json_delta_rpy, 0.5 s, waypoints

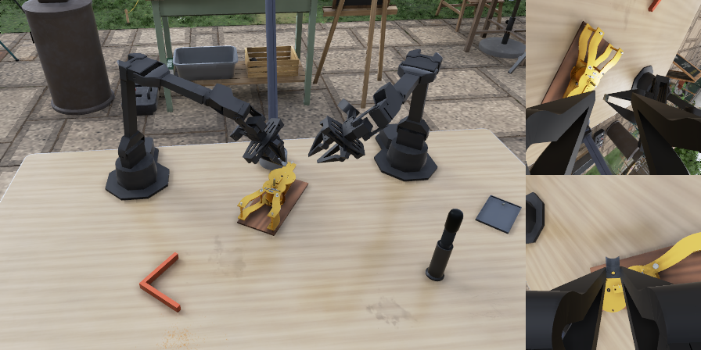R 249 -13 179, -2 54 -84, 68 -61 -41, 12. L 340 66 256, -26 -67 -70, 9 -74 67, 34. Camera 1282 -183 918, -79 9 -60, 11 99 0

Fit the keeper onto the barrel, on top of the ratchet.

{"right": {"position": {"x": -31.6, "y": -29.7, "z": -35.5}, "rotation": {"roll": -20.0, "pitch": -7.2, "yaw": 12.0}, "grip": 0.02}, "left": {"position": {"x": -16.7, "y": -28.3, "z": -90.9}, "rotation": {"roll": -1.3, "pitch": 23.7, "yaw": -4.9}, "grip": 0.77}}
